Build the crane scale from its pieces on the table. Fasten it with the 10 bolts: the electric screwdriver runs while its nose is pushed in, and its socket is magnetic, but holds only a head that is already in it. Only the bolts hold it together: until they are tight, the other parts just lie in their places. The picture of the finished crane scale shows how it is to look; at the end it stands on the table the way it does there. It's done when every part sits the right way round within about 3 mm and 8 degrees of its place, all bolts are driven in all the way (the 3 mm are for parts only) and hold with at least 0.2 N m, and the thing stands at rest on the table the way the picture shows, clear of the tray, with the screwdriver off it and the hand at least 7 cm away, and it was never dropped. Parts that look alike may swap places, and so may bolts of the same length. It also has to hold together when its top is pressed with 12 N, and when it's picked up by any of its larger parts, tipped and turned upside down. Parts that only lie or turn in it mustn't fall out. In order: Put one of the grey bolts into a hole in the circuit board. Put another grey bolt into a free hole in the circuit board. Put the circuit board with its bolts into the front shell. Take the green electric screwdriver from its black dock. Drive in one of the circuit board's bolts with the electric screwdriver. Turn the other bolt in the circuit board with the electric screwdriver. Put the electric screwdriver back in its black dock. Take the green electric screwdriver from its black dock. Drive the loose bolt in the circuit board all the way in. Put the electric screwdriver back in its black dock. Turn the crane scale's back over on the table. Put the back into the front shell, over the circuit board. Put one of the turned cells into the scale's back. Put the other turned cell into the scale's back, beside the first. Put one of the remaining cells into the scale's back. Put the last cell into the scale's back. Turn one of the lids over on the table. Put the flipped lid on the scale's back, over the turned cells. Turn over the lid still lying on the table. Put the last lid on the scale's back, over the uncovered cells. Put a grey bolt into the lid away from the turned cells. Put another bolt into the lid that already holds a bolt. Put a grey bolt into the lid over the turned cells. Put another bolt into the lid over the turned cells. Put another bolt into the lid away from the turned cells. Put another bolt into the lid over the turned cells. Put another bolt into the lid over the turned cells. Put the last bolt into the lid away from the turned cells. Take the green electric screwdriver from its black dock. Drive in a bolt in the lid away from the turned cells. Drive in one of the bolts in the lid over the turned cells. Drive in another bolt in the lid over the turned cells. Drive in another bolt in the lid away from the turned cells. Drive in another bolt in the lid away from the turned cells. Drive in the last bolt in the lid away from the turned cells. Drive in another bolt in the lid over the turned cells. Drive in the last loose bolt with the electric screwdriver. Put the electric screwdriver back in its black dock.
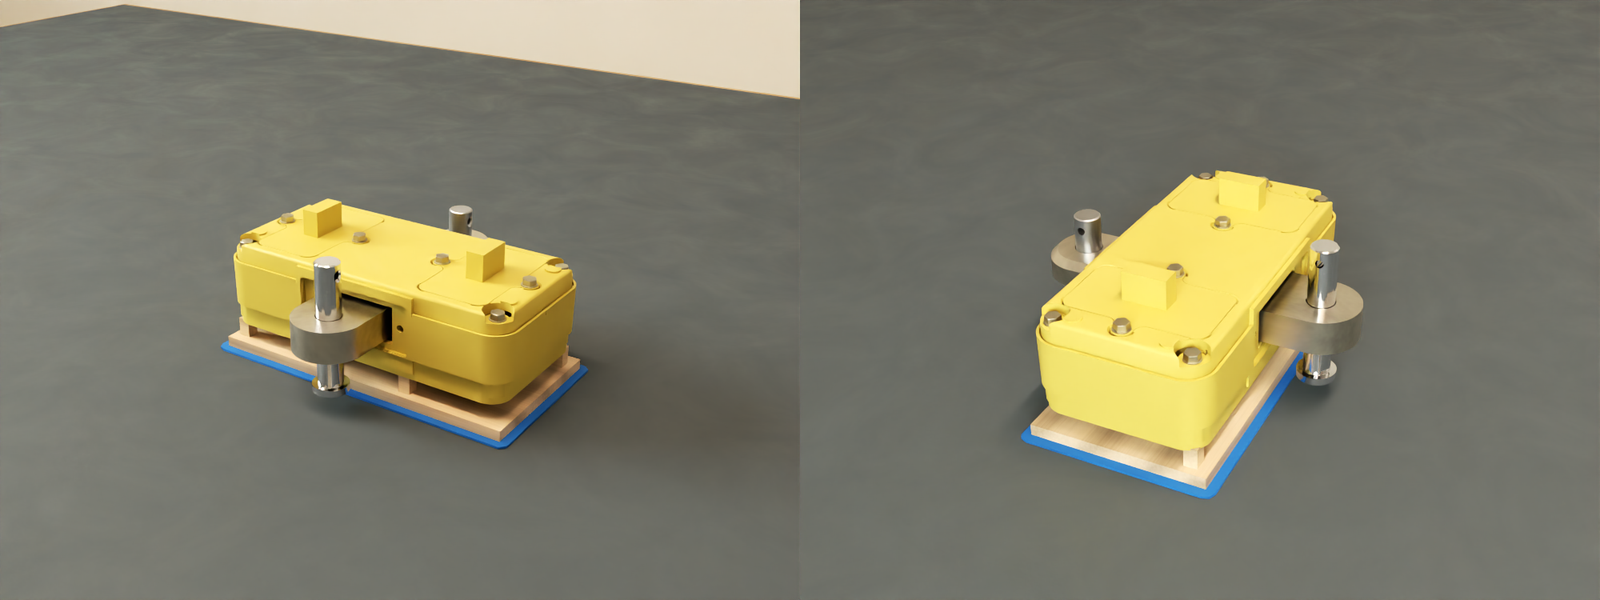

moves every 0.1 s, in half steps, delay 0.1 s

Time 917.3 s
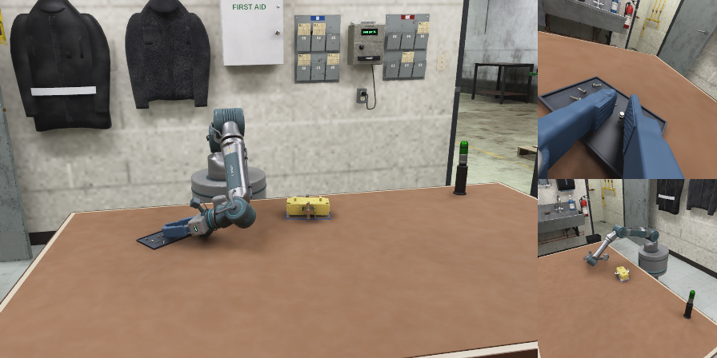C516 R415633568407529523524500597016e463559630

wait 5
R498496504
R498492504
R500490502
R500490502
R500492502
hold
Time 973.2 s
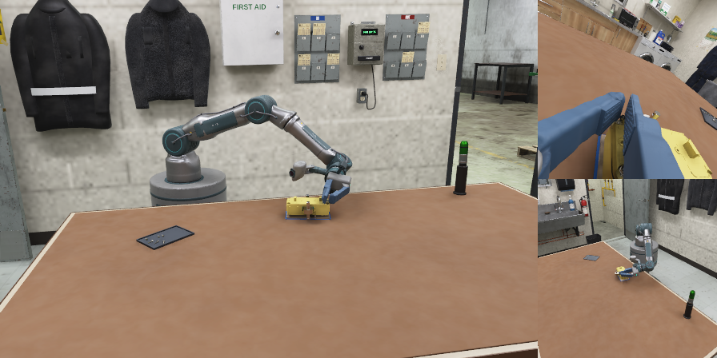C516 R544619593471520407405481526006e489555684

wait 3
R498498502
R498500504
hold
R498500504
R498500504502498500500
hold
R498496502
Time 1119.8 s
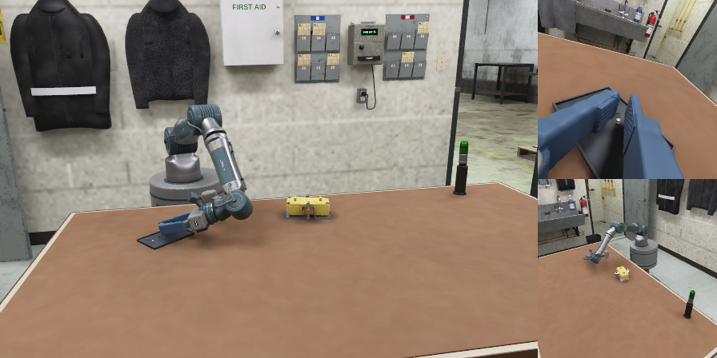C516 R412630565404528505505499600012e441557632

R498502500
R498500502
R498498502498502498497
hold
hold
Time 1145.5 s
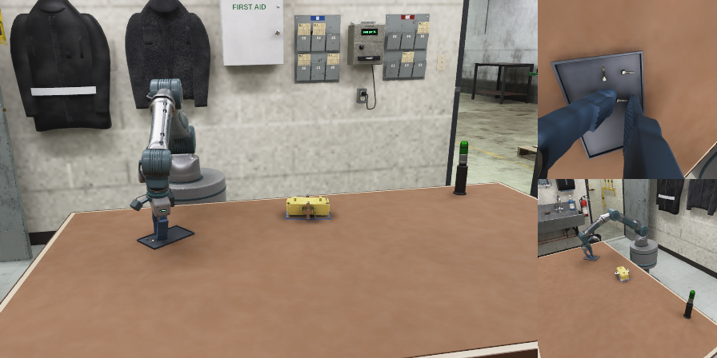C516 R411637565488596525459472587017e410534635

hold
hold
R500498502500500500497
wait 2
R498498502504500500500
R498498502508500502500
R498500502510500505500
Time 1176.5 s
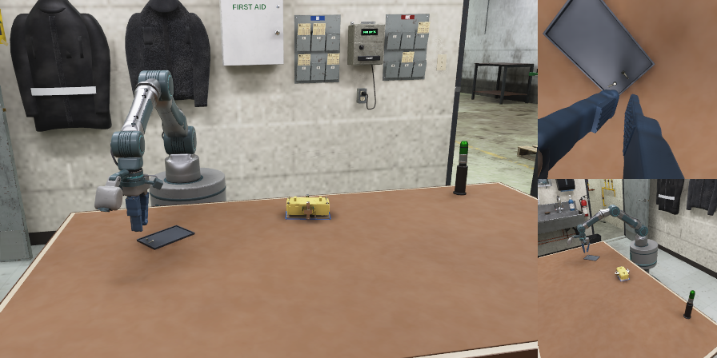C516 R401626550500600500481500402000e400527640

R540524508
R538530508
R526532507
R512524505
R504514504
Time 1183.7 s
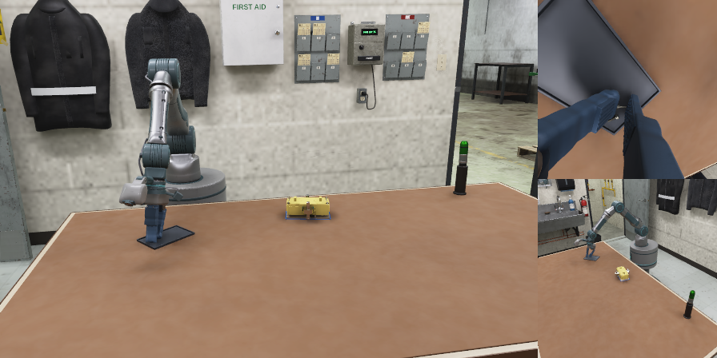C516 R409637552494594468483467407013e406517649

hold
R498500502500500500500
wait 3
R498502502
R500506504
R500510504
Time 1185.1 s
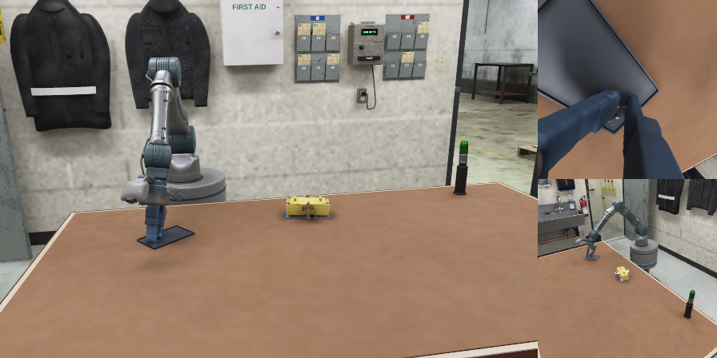C516 R409637552494593464484464408012e406517650

hold
hold
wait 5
R498518504510500499500
R498516504522500497500
R498516504530500496500
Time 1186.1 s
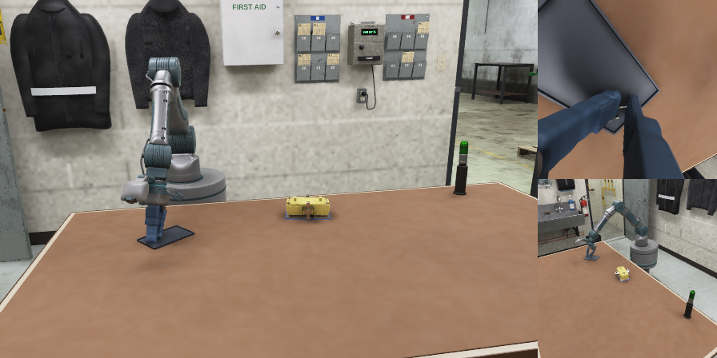C516 R409637552494594465484465408011e406517649

R498514504532500494500
R498512504532500496500
R498512502532500496500
R500512502530500494500
R500512500530502494500
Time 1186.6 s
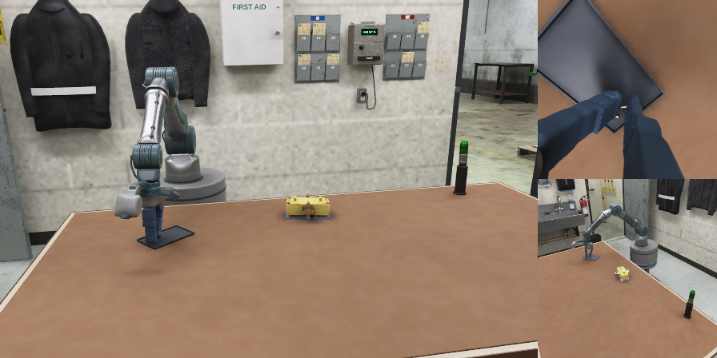C516 R409637552499600493483493402010e405526641

R500512500530502496500
R498512500530500496495
R498512500520500495495
R498512500508500498495
hold
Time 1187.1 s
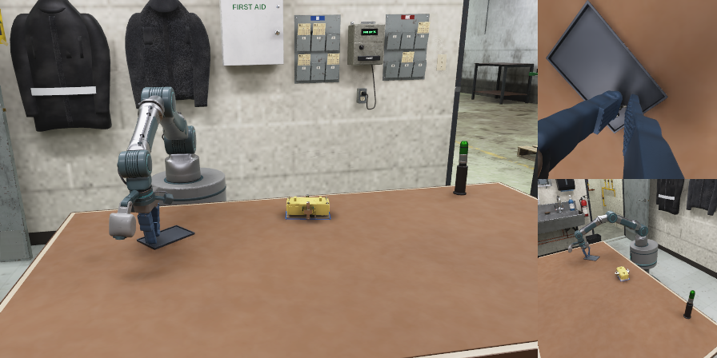C516 R409637553503598519483519403009e403541630

R500514504
hold
hold
hold
hold
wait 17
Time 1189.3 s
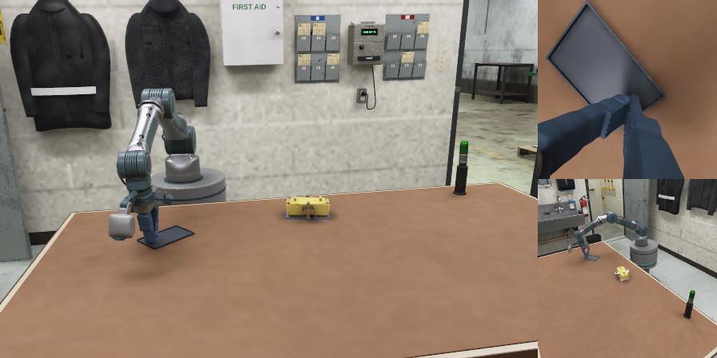C516 R409637552504598520483520404000e403542630

hold
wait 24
R500510504506500498500
R500504502512500497500
R500502502510500499500
R500502504504500500500
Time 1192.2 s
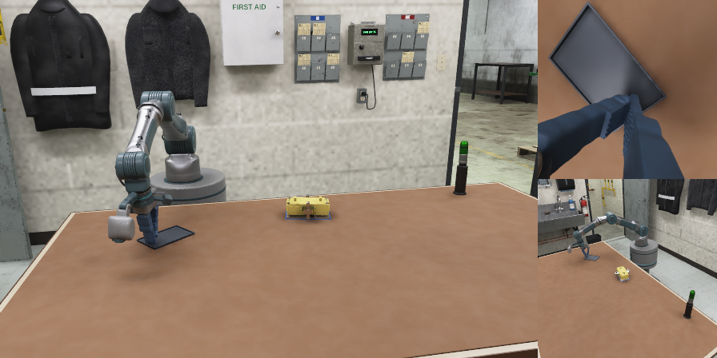C516 R409636552505597524483525405000e403545628

R500502504
R500496504
hold
hold
hold
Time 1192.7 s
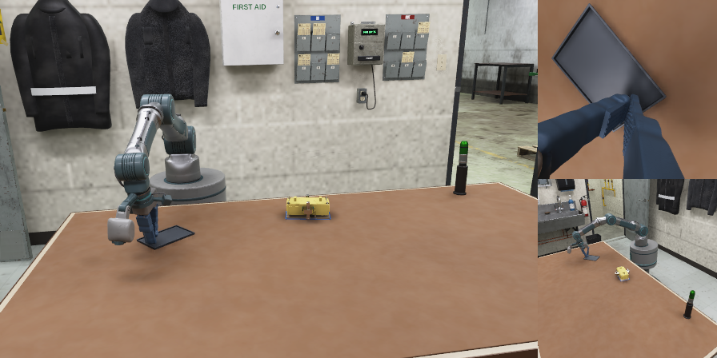C516 R409636552504597526483526405000e403546627

hold
hold
R500502502
R500506502500500498500
hold
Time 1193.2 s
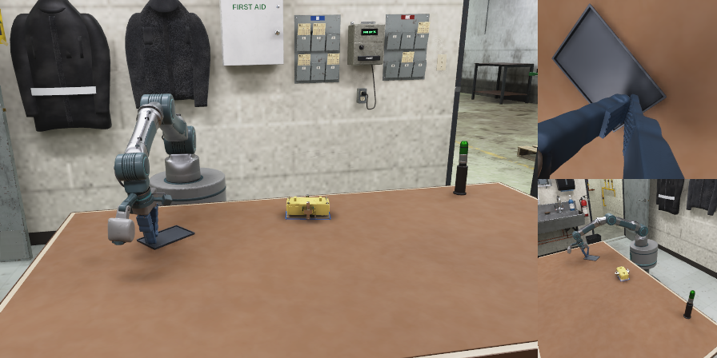C516 R409636552504597526483526405000e403546627

hold
hold
hold
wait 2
R500502502
R500500502
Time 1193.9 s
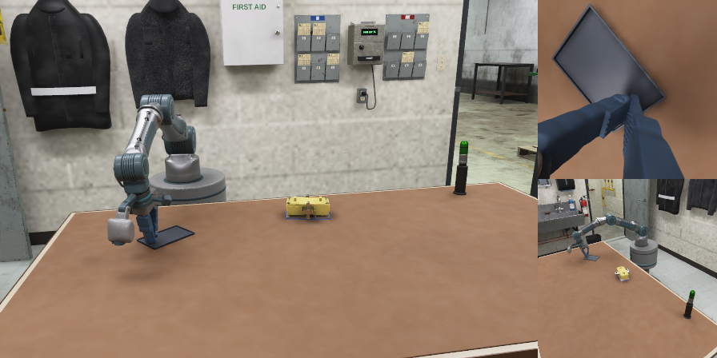C516 R409636552505596526483526405000e403547627

R500498502
hold
R498498502498500500500
R498496500
R498496500496500500500
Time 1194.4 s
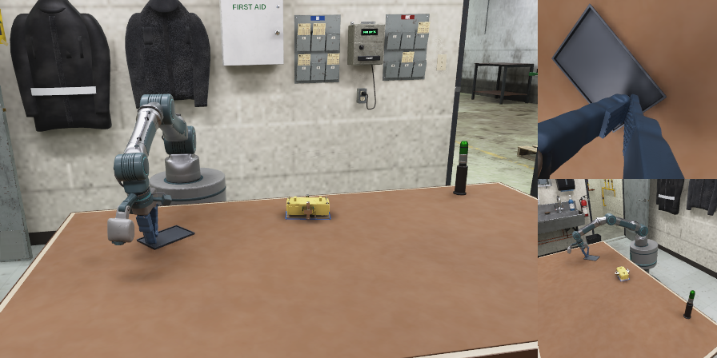C516 R409636552505597526483526405000e403546627

R500496500496500500500
R500496502496500502500
R500494500
R498494500498500500500
R498496500
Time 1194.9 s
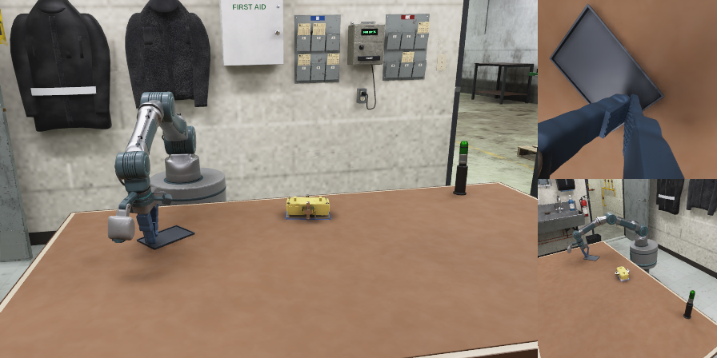C516 R409636551504597523483524404000e403544628

R498494500498500500500
R498490500496500502500
R498488500490500501500
R500486502486500501509
R500478502482500503500
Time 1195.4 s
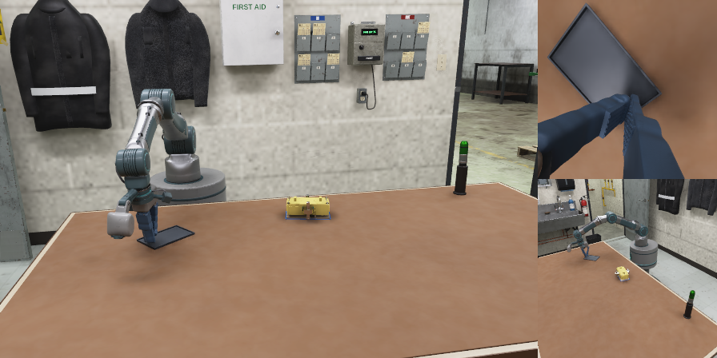C516 R409635551504598518483519403000e403542630

R502474502480500503500
R506478502489500489500
R510486505501500472508
R512490505509500446500
R516486505508502424500
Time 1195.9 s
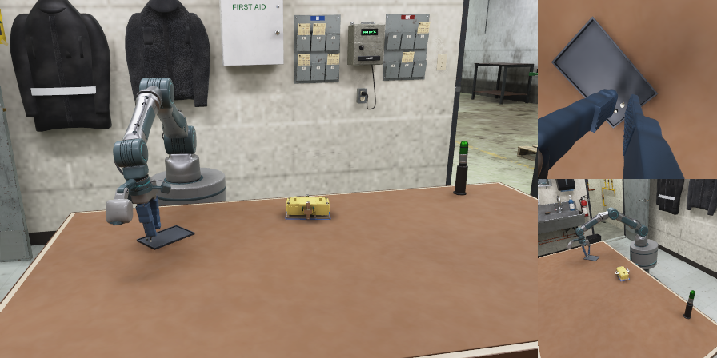C516 R410630551515598511484513402016e401533635

R514484505497508410500
R510484501487516405500
R502486496473528410500
R496490492462540420500
R492496492459546436500
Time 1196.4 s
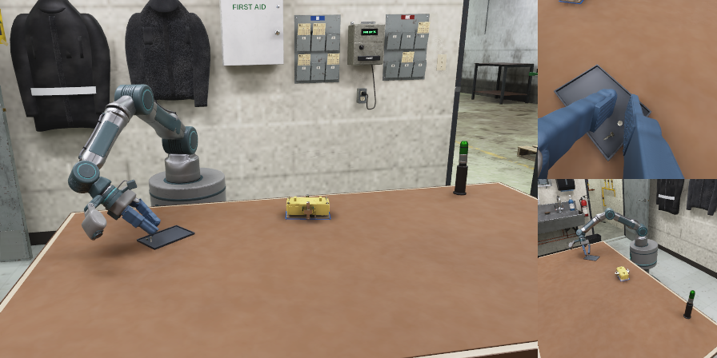C516 R413627551579561494482514403016e382538634

R489502489462544450500
R490506493473532471500
R494506498487518485500
R500500500
hold
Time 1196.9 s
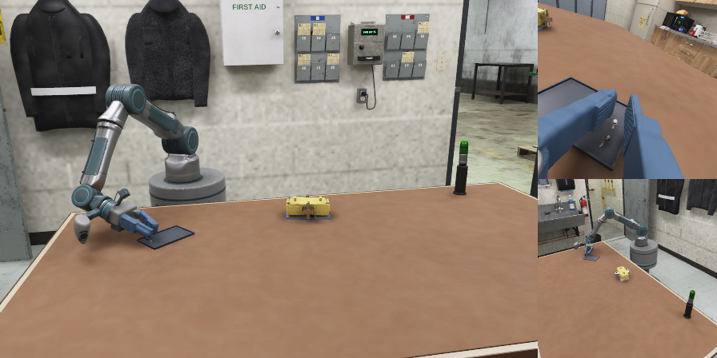C516 R411628549587529459457500410016e374538636

hold
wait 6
R500500504500500500496
R502502506
R502506508
R502508508
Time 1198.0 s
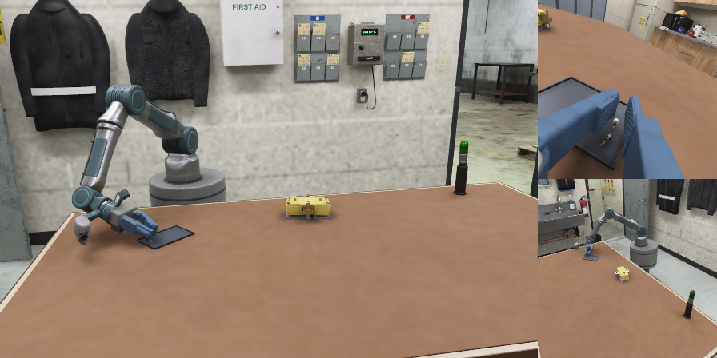C516 R411629549587529459458500409012e374538636

R502510506
R502506504
R502502504
hold
R500498502
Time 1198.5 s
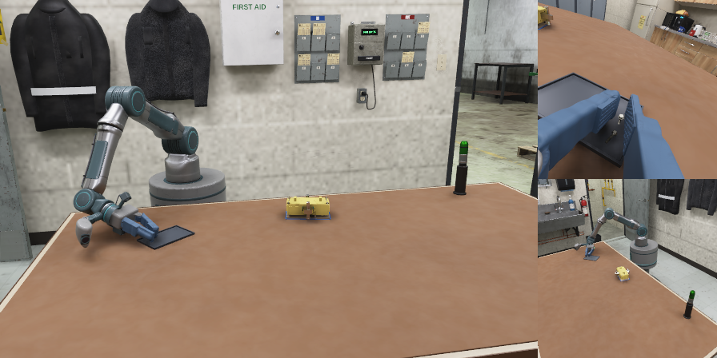C516 R412631550587529459458500409012e374539635

R500498502500500500497
hold
hold
hold
R500496502498500500492
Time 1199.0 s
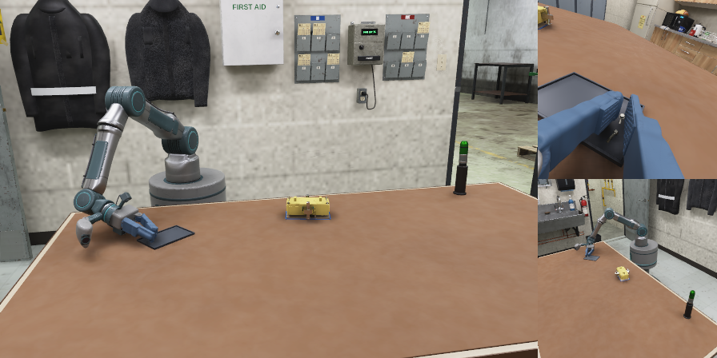C516 R412632550587529460458501409008e374539635

hold
hold
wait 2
R500496500
R500492500
R500484500
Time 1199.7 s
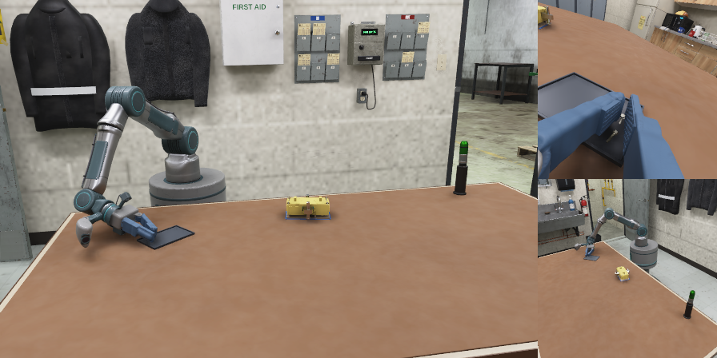C516 R412631550587529459458500409006e374539635

R500476502
R500474502
R502478502
R502484502
hold
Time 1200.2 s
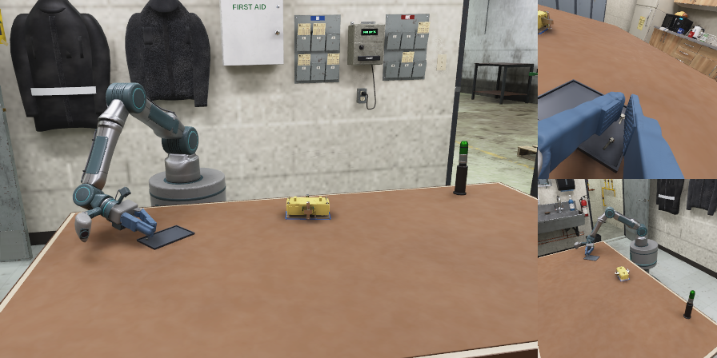C516 R412627550587529459457500409006e374536637

hold
hold
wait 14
R510496507
R525494511500496500500
R547490524500494502500
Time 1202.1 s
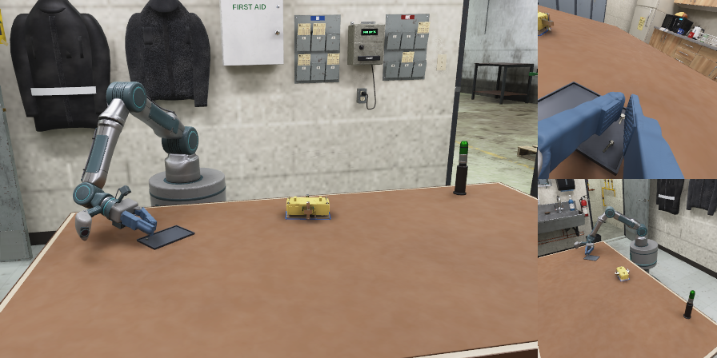C516 R412626550587529459458500409006e375536637

R564488537498490502500
R580486542498488504500
R590488543498486504500
R594488545498486504500
R592488547498486504500
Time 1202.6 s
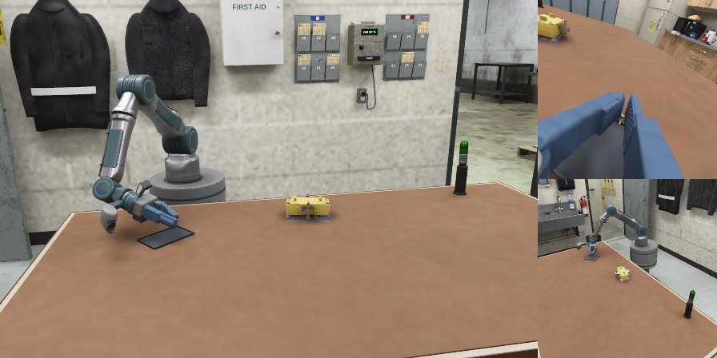C516 R430624559589530466465498406006e384530639

R592488547498488504500
R590490547498488502500
R590488549498486502500
R590486547496486504500
R590484547496486504500
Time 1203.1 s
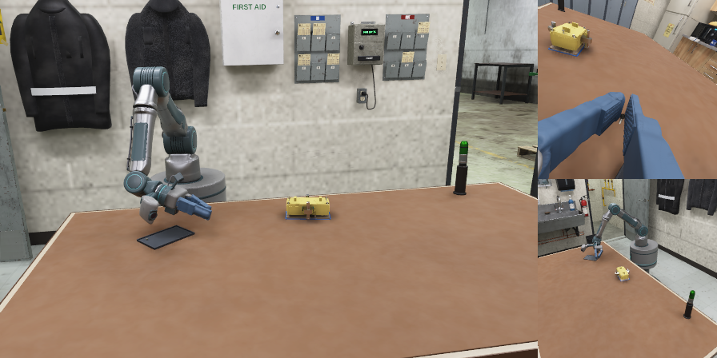C516 R454622570591532476476495403006e397524643

R590484547498486502500
R588486547498486502500
R590488547498486504500
R592488547496488502500
R594486547496488502500
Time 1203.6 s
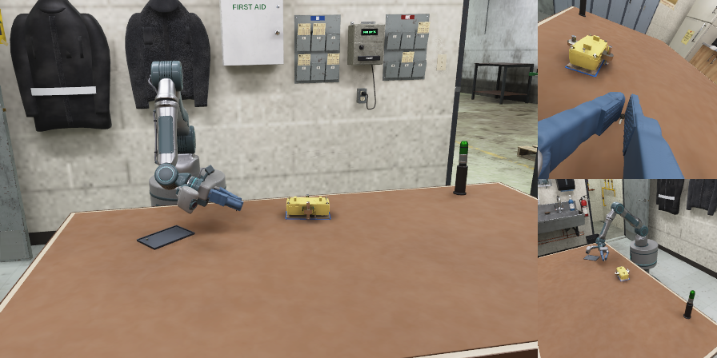C516 R478619582593535486489492401006e410519647

R594486547498488502500
R594486545498486502500
R592486545496486502500
R590484545496488502500
R592480545496488502500
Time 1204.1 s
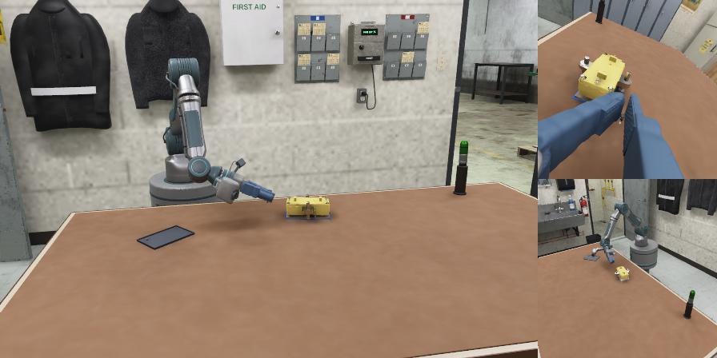C516 R503616594593537496501489401006e423518652

R590480545498488502500
R582484538498488502500
R570488532498490502500
R551492525498492502500
R531494518
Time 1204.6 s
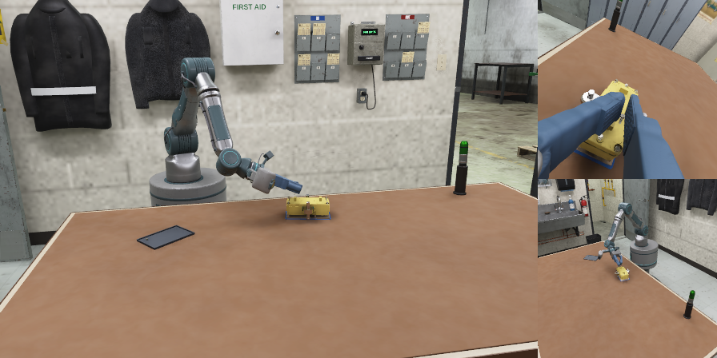C516 R525613604592539505511487402006e434518657

R513496511498498500500
hold
hold
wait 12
R500498504
R500502504
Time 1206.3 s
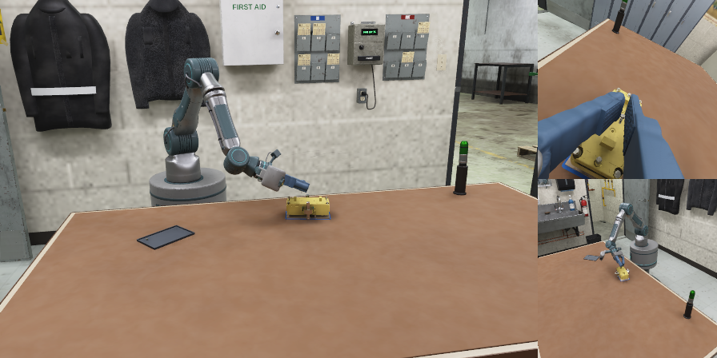C516 R530613606592540507514486402006e437518658

R498506504
R498508504
R498506502
R500506502
R498506504
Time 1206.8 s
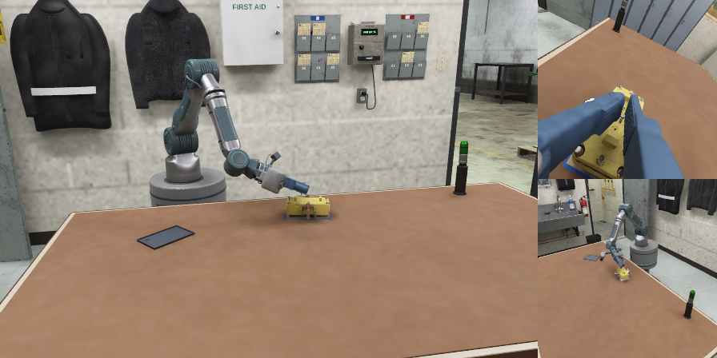C516 R530615606592540507514486402006e437519657

R498508504
R498506504
R500506502
R500506502
R500508502
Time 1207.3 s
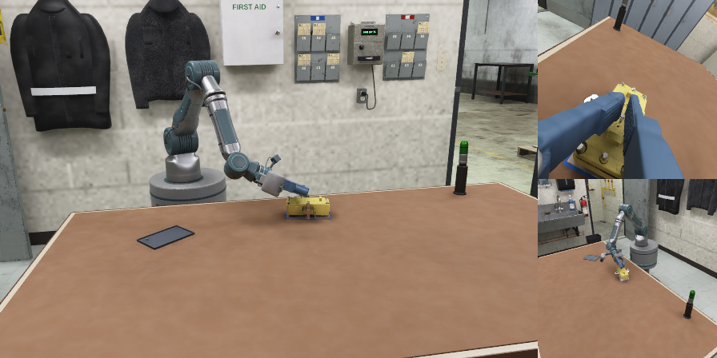C516 R530617606592540507513486402006e438520656

hold
R498502502
R498500502
R500500502
hold
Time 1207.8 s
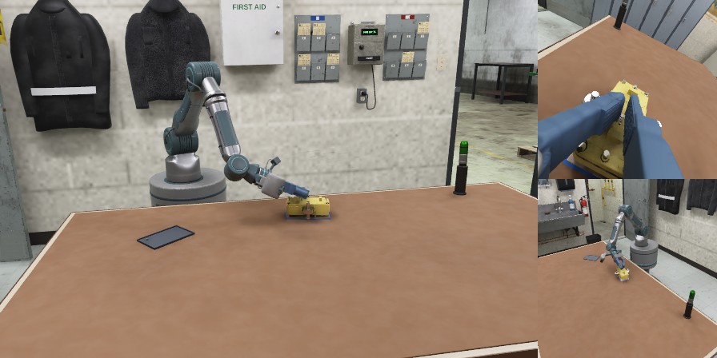C516 R530619606592540507513486402006e438521656

R500500504
R500500504
R500500502
R500500502
R500500502
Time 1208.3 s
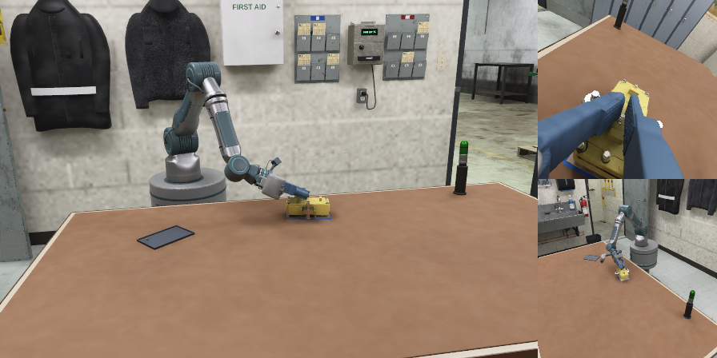C516 R530619606592540507514486402006e438521655

R500498502
hold
hold
hold
hold
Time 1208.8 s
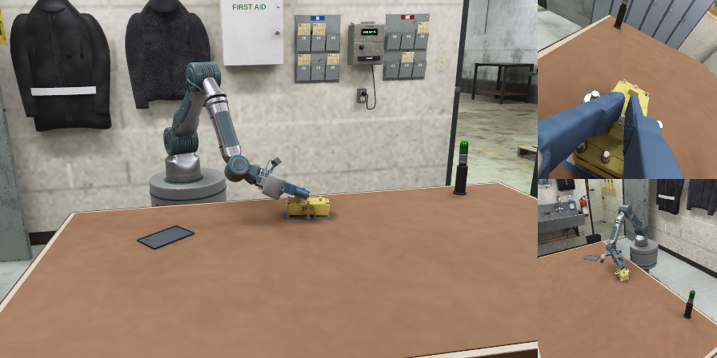C516 R530619606592540507513486402006e439521655

hold
hold
hold
R498496502
R498498500
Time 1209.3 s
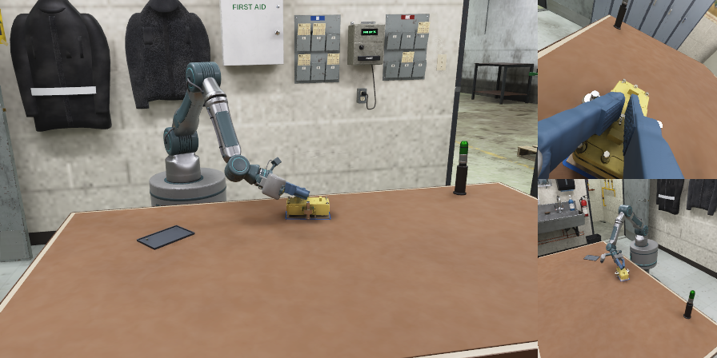C516 R530619606592540507513486402006e439521655

hold
hold
hold
hold
R500498504
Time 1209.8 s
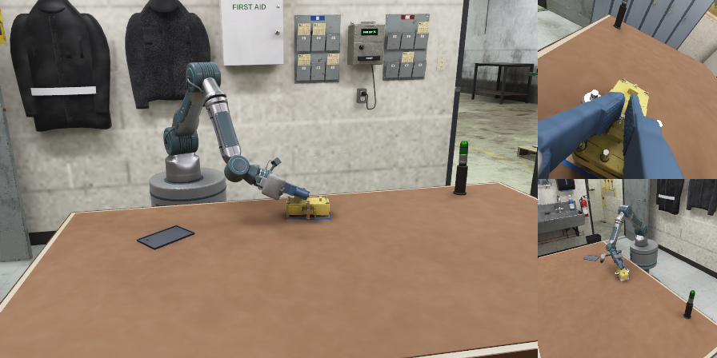C516 R530620606591540507513486402006e438522655

hold
hold
hold
hold
hold
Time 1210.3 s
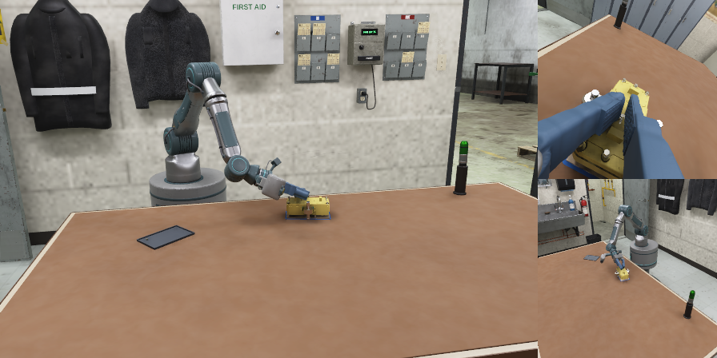C516 R530620606591540507513486402006e439522655

hold
hold
hold
hold
R500498504
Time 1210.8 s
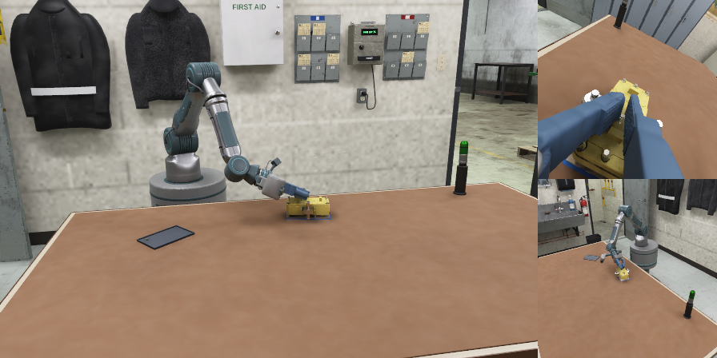C516 R530620606591540507513486402006e439522655

hold
R500500504
R500500506
hold
hold
